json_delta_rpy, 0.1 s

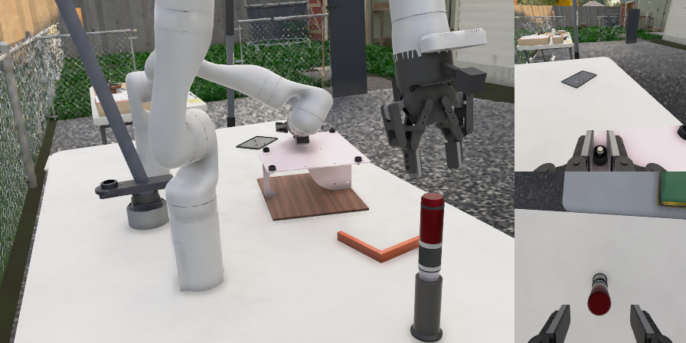R 351 -638 286, 2 -22 -97, -100 -6 0, 60. L 443 93 158, 24 90 -36, 96 -26 -1, 15. Camera -79 -1207 510, 28 91 -32, 95 -31 -6

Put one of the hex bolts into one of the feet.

{"left": {"grip": 0.24}}
